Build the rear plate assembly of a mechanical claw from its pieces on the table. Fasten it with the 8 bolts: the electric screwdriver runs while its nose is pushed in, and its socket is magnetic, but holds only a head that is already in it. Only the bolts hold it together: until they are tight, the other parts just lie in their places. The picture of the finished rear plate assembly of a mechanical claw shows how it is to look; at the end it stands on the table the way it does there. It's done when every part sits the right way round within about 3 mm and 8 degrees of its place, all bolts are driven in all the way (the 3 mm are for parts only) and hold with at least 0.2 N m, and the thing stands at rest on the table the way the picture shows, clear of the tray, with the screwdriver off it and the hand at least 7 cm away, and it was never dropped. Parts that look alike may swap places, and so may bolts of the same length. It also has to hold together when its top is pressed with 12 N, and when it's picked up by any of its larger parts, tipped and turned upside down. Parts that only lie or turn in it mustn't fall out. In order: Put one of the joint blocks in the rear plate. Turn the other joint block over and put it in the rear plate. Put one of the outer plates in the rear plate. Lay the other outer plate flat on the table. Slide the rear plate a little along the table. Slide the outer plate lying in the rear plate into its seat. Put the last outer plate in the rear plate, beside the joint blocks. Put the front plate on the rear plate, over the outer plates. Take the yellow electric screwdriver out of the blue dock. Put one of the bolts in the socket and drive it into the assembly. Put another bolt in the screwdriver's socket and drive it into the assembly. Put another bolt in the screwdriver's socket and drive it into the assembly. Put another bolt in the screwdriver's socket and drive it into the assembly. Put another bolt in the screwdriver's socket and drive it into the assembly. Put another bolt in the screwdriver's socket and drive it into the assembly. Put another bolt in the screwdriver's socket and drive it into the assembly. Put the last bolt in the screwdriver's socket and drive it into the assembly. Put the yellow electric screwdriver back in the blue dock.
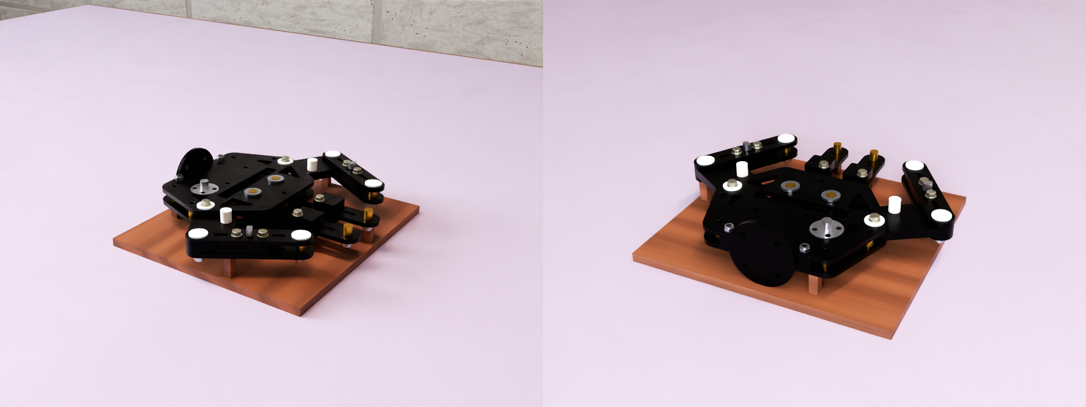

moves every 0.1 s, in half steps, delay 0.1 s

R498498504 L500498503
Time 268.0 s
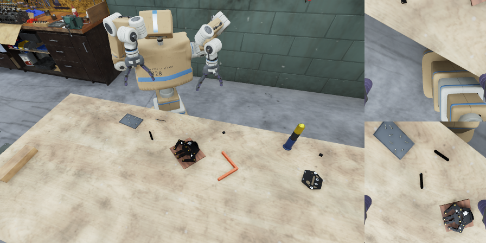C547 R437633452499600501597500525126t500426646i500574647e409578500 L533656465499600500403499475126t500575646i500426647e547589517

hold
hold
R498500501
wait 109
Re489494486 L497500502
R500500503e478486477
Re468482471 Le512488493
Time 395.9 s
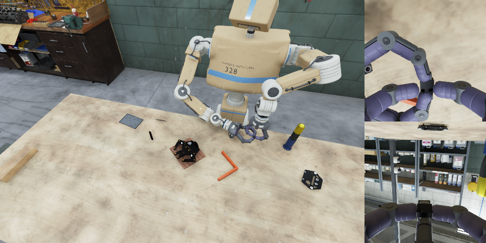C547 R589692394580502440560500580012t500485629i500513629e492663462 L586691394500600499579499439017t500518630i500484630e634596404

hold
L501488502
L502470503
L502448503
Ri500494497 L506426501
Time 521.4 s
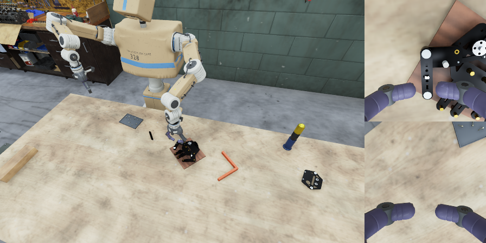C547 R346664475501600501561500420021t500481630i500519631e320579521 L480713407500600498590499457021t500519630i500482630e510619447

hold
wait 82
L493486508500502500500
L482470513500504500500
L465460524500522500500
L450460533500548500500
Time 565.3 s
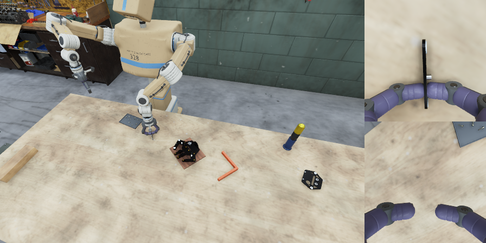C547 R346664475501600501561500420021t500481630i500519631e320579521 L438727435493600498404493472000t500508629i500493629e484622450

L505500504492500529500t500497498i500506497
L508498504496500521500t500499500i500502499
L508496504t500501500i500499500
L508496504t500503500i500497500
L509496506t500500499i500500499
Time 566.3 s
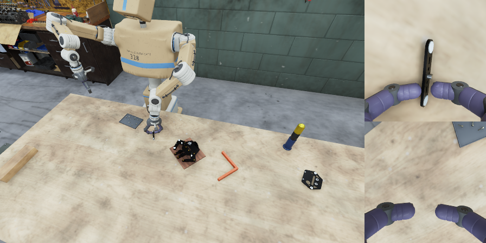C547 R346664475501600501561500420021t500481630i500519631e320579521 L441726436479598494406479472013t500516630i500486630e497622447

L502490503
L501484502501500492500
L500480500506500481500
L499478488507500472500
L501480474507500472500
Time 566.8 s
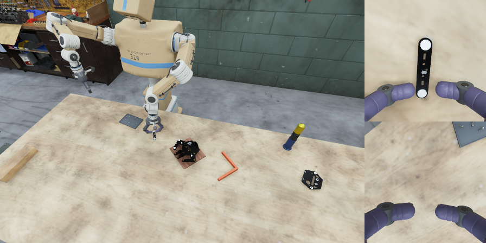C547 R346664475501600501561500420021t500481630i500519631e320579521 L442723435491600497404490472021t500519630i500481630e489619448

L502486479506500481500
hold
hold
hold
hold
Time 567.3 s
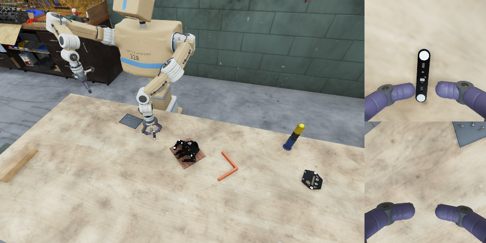C547 R346664475501600501561500420021t500481630i500519631e320579521 L442721432499600500404499472021t500519630i500481630e483618450

hold
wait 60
L501498502500490500500
L501498502500472500500
L503498500500450500500
L504498502500434500500
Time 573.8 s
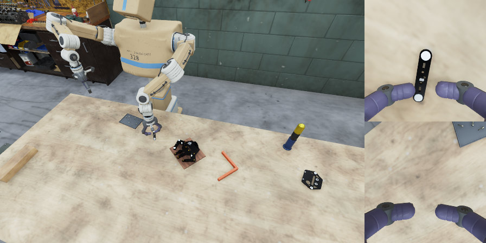C547 R346664475501600501561500420021t500481630i500519631e320579521 L441721432499600500409499459021t500519630i500481630e483619450

L504496502500424500500
L504498502500418500500
L504498502499416498500
L502498503500416500500
L501498502500416500500
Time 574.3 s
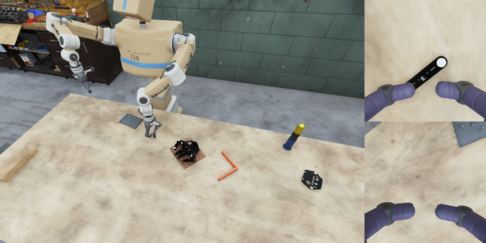C547 R346664475501600501561500420021t500481630i500519631e320579521 L441721432500600499459499409021t500519630i500481630e485623449

L504498502500418500500
L502498503500414500500
L502498503500414500500
L502498503500416500500
L505498504500416500500
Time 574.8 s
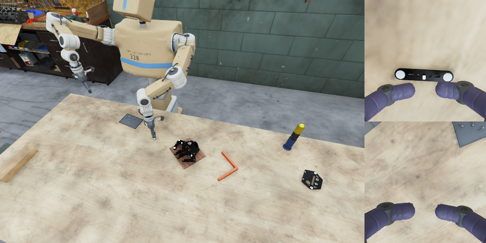C547 R346664475501600501561500420021t500481630i500519631e320579521 L441722431500600500541500409021t500519630i500481630e487629450

L504498502500416500500
L504498502500416500500e496502501
L502498503500418500500
L502496503500416500500e494496499
L504498502500418500500
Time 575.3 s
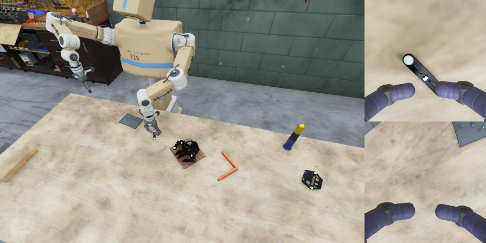C547 R346664475501600501561500420021t500481630i500519631e320579521 L442722431501600500593499463021t500519630i500481630e488631450

L502496503500420500500e496498501
L504498502500432500500
L502498503500450500500
L504498502500470500500
hold
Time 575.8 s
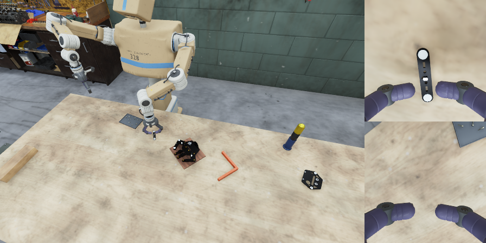C547 R346664475501600501561500420021t500481630i500519631e320579521 L443722431501600501599499514021t500519630i500481630e488631450

hold
hold
hold
hold
hold
hold
hold
hold
hold
L502498503
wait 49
L501502502
L501516504
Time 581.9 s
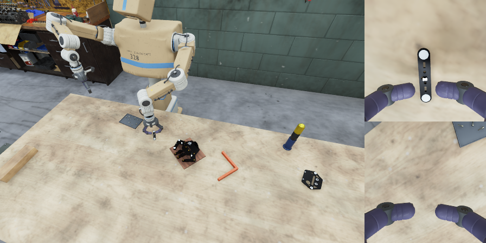C547 R346664475501600501561500420021t500481630i500519631e320579521 L443722431501600500599499516021t500519630i500481630e488632450

L501526504
L502526503
L501518502
L501506502
hold
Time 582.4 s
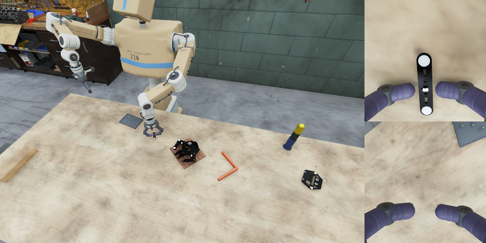C547 R346664475501600501561500420021t500481630i500519631e320579521 L443728431501600500599499516021t500519630i500481630e486635451

hold
Li500500501
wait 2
Lt500499501
hold
Lt500499500i500501500
Lt500497499i500504499
Lt500495498i500507497
L502498503i500507497
Lt500497499i500505498
Lt500498499i500504499
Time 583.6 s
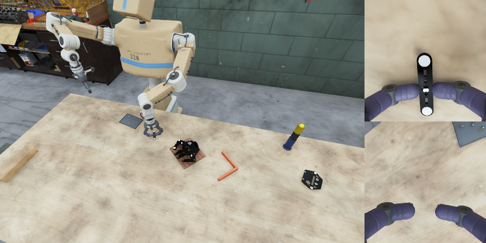C547 R346664475501600501561500420021t500481630i500519631e320579521 L443728431501600500599499516011t500515628i500487628e487635451

Lt500497499
L504498502i500504499
Lt500496499i500505498
L501500502t500497500i500504499
Lt500497499i500505498
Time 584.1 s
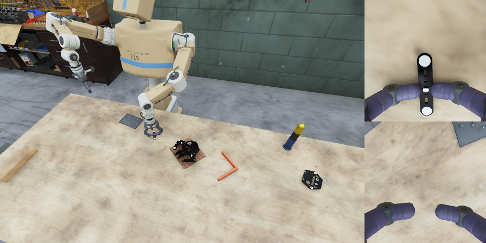C547 R346664475501600501561500420021t500481630i500519631e320579521 L443728431501600500599499516010t500514629i500487629e487635451

Li500506498
hold
L502498503
Lt500496499
hold
Li500506497
hold
L501500502
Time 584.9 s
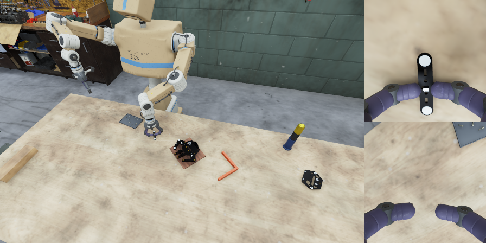C547 R346664475501600501561500420021t500481630i500519631e320579521 L443727431501600500599499516010t500514629i500487629e487635451

hold
hold
Le502530509
hold
Lt500496498
Li500507497
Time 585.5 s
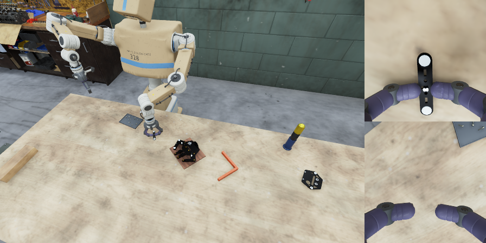C547 R346664475501600501561500420021t500481630i500519631e320579521 L443727431501600500599499516010t500514629i500487629e487639452

L505498504
L505492504498498501500
L502486503e502486496
L502482503
L502480503
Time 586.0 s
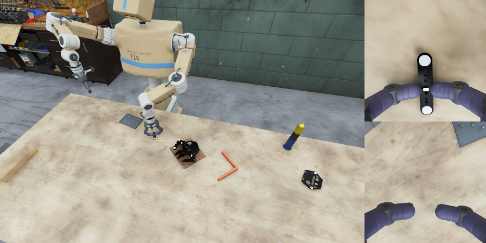C547 R346664475501600501561500420021t500481630i500519631e320579521 L443726431500600500599500517010t500514630i500488630e488637451

L502478503e496482495
L501480502
L501484502
L501490502e493488498
L501494502
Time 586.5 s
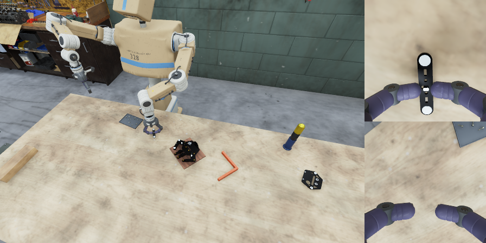C547 R346664475501600501561500420021t500481630i500519631e320579521 L443722431500600500599500517010t500514630i500488630e489634451

hold
hold
hold
hold
hold
hold
hold
hold
hold
hold
Li500507496
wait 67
Lt500496499
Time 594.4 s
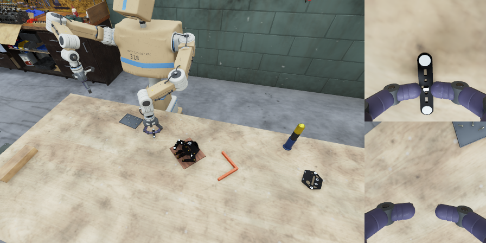C547 R346664475501600501561500420021t500481630i500519631e320579521 L443722431500600500599500517010t500514630i500488630e489633450

hold
Lt500496498
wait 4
Li500506497
hold
hold
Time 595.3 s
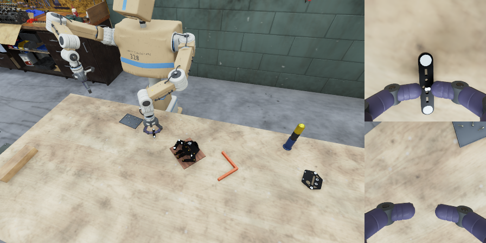C547 R346664475501600501561500420021t500481630i500519631e320579521 L443722431500600500599500517010t500515631i500488629e489633450

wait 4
Lt500495496
hold
hold
Lt500495497
hold
hold
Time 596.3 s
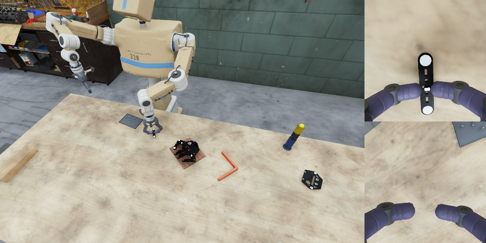C547 R346664475501600501561500420021t500481630i500519631e320579521 L443722431500600500599500517010t500515630i500488629e489633450

Li500505497
hold
hold
hold
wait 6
Li500506498
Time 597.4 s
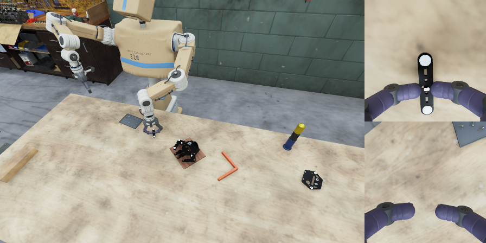C547 R346664475501600501561500420021t500481630i500519631e320579521 L443722431500600500599500517010t500514630i500488629e489633450

hold
hold
Li500506497
hold
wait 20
L502508503i500507496
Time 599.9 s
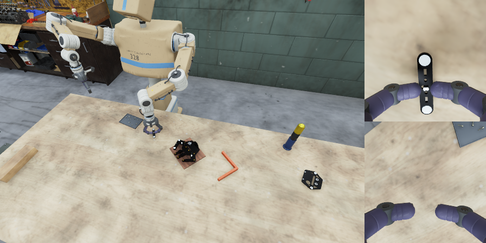C547 R346664475501600501561500420021t500481630i500519631e320579521 L443722431500600500599500517010t500514630i500488630e489633450

L502520503
L502524503
L502520503
L504510502
hold
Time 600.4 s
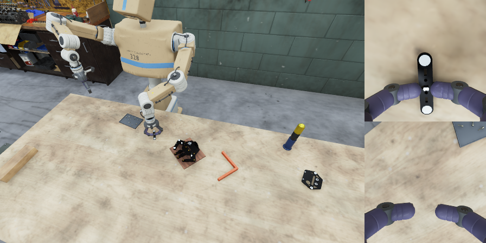C547 R346664475501600501561500420021t500481630i500519631e320579521 L443727431500600500599500517010t500514630i500488630e488635451

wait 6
L501498502
hold
hold
hold
Lt500496498i500506497
Lt500498499i500503498
Lt500501500i500499500
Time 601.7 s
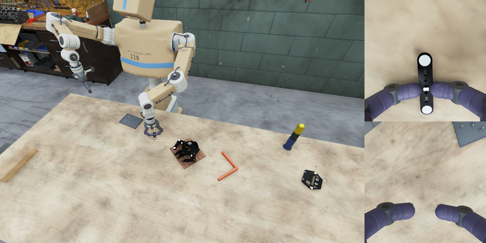C547 R346664475501600501561500420021t500481630i500519631e320579521 L443727431500600500599500517010t500514630i500488630e488636451

Lt500503500i500497500
Lt500504500i500496500
Li500496500
hold
hold
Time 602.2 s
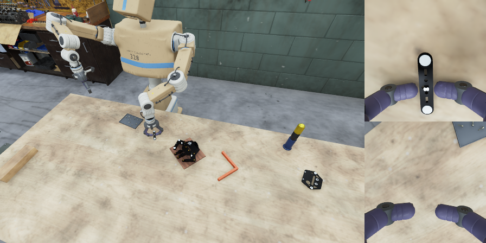C547 R346664475501600501561500420021t500481630i500519631e320579521 L443727431500600500599500517018t500518630i500484630e488636451

Lt500501500i500498500
L502494503
L501490502
L503476500
L507458500
L515432496e514446485
L521412494e518416481
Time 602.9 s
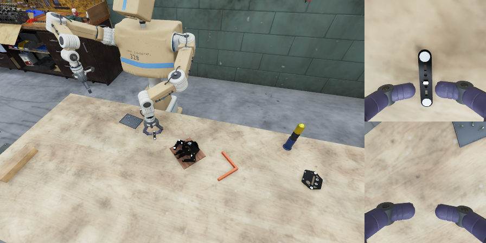C547 R346664475501600501561500420021t500481630i500519631e320579521 L443723431500600500599500517021t500519630i500482630e489633450

L542408486499496498500e532406483
L564422479502490499500e547418490
L584448469502484499500e559436496
L595478464502482499500
L602496463502480499500
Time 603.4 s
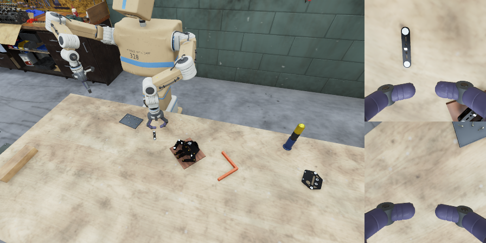C547 R346664475501600501561500420021t500481630i500519631e320579521 L459703425501600499597500525021t500519630i500482630e505612447

L601498462500480500500
L604500465500480500500
L602498466500480500500e554496509
Re504502495 L604498465502478499500
L601498462499480498500e537498510
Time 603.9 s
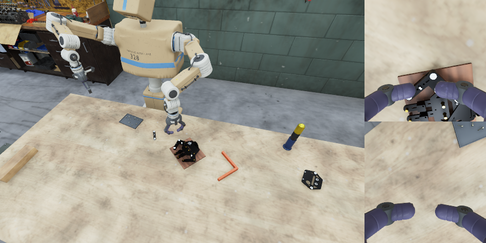C547 R346664475501600501561500420021t500481630i500519631e320578521 L485703414500600500591500542021t500519630i500482630e522611449

Re504510499 L599508466499482498500
L592508466499488498500
L577522480502494499500e512514503
Re502498496 L554516485
L531512494e499510498
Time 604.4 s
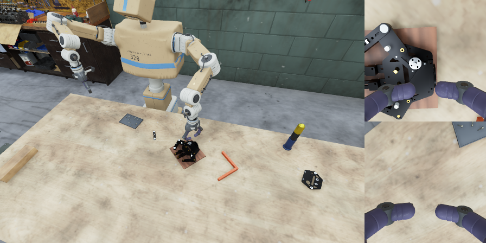C547 R346664475501600501561500420021t500481630i500519631e320580521 L509707406501600501585499552021t500519630i500482630e529613452

Re501494492 L509500498497500500500
Le496510498
hold
hold
hold
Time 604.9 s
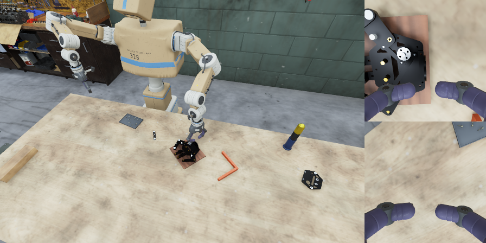C547 R346664475501600501561500420021t500481630i500519631e320578521 L511708405501600500585499553021t500519630i500482630e529614452

hold
hold
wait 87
Lt500499500i500501500
L500506503t500498499i500502499
L498518504t500496498i500505498
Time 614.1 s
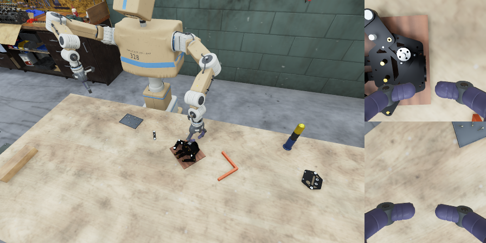C547 R346664475501600501561500420021t500481630i500519631e320579521 L511709405501600500585499552019t500518630i500482630e529615452

L498526504t500494497i500508496
L500528503t500493497i500510495
L498526501t500494498i500508497
L498524504t500504503i500495504
L499520506
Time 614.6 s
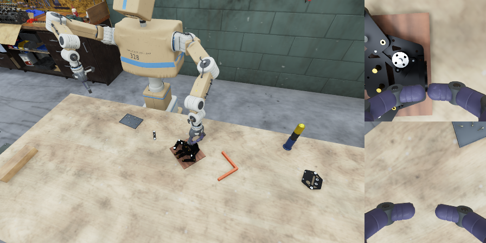C547 R346664475501600501561500420021t500481630i500519631e320579521 L511717405501600500585499552003t500511627i500491627e527620451

L501516504
L500510503
hold
L500498503
hold
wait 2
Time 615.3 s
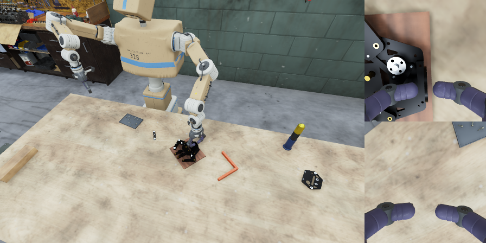C547 R346664475501600501561500420021t500481630i500519631e320579521 L511720405501600500585499552014t500515630i500485630e526622451

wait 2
Lt500498500i500502500
Lt500497499i500503499
Lt500495498i500506497
Lt500493497i500509495
Lt500493497i500510495
Lt500495498
Lt500495498i500506498
Lt500495498i500506498
Lt500495498i500507498
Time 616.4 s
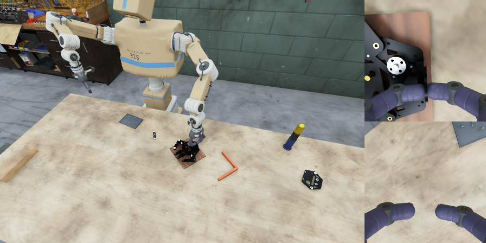C547 R346664475501600501561500420021t500481630i500519631e320579521 L511719405501600500585499552000t500509628i500493627e526621451

Lt500494497
Li500508497
hold
hold
Lt500493497
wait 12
L499498506500498500500
L499498508
L498498511500498500500t500494496
L496498515500496500500t500493496i500510495
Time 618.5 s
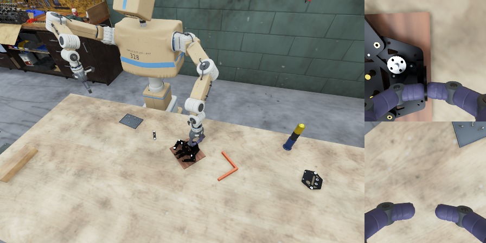C547 R346664475501600501561500420021t500481630i500519631e320579521 L511719406501600500585500553000t500508629i500493628e528621451

L499498518499494498500
L498498521500492500500
L498498524500492500500i500509496
L498498527500490500500t500495498
L498500527500490500500
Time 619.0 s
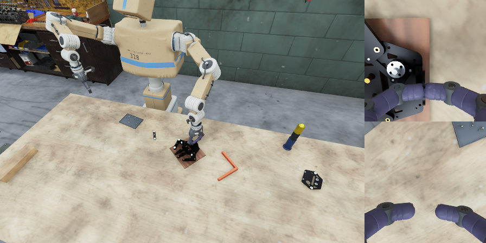C547 R346664475501600501561500420021t500481630i500519631e320578521 L510719409501600500581499558000t500506628i500494628e531621452

L497500530501490502500
L497500530501488502500
L500500530501486502500
L500500530504486502500
L498500531504488502500
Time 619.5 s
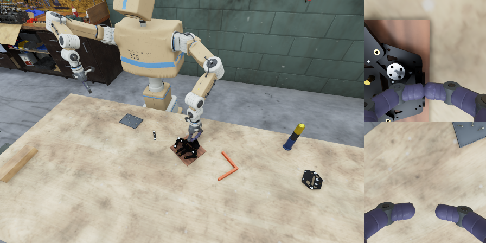C547 R346664475501600501561500420021t500481630i500519631e320579521 L510719415502600498575499566000t500506628i500494628e536621455

L498500531502488503500
L499500528501488502500i500510495
L496500525501488502500t500494497
L498500524501490502500
L497498522501492502500
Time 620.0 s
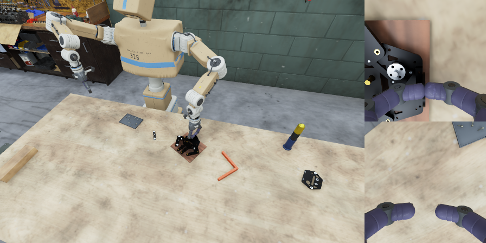C547 R346664475501600501561500420021t500481630i500519631e320579521 L510719422502600500567499574000t500506629i500493628e540621457

L497498520501492502500
L499500516501492502500
L498500514
L498500511501496502500
L500500510
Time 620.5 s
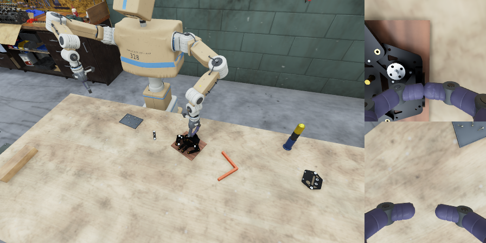C547 R346664475501600501561500420021t500481630i500519631e320579521 L509719425501600500562499578000t500505629i500494629e542621458

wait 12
L500502507t500497498i500506497
Lt500499500i500501500
Lt500502500i500498500
Lt500505500i500496500
hold
